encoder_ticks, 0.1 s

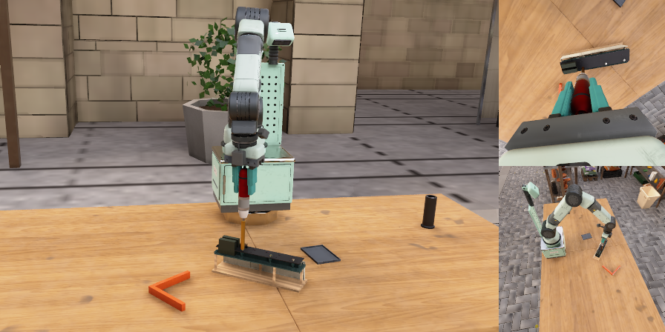R joints 7 32 -6 102 6 51 19, 459 -118 255, -6 4 -100, 59 81 0, 30. Camera 1820 -398 693, -94 20 -26, 20 98 3
2131,2406,1982,3209,2118,2627,2268,30

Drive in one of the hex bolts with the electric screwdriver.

2128,2413,1978,3208,2112,2631,2272,0
